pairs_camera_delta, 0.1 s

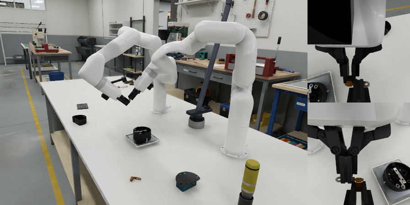R -160 -10 1184, 71 57 42, 23 37 -90, 8. L -118 -41 1199, -63 75 17, -23 -40 89, 0. Camera 1305, 3 -95 -30

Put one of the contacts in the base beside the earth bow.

R: position x=+0 y=+0 z=+0 grip=+14 | L: position x=+0 y=+0 z=+0
